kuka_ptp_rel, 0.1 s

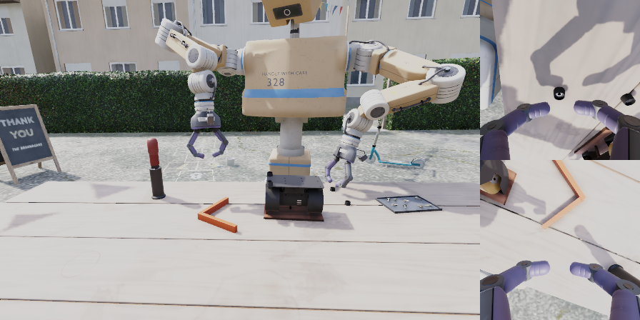R joints 110 30 -125 103 -55 6 -140, 429 -239 143, 12 7 -99, 50 -87 0, 24, tips 0 -21 130, 0 20 131. L joints 67 42 -104 125 -50 -37 6, 278 162 22, 18 -30 -94, 88 48 1, 29, tips 0 25 130, 0 -20 131. Torso joints 508. Base. Camera 1163 48 366, -93 -23 -28, -24 97 -2

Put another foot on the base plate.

R: PTP_REL {A1 -0.08, A2 -0.02, A3 -0.02, A4 -0.03, A5 0.05, A6 -0.06, A7 -0.01}
R: GRIP(24.0)
L: PTP_REL {A1 0.18, A2 -0.09, A3 -1.24, A4 -0.54, A5 1.54, A6 -0.05, A7 -0.86}
L: GRIP(22.6)
L: SET_thumb({thumb_x 0.0, thumb_y -3.0, thumb_z -2.1})
L: SET_index({index_x 0.0, index_y 3.5, index_z -2.1})
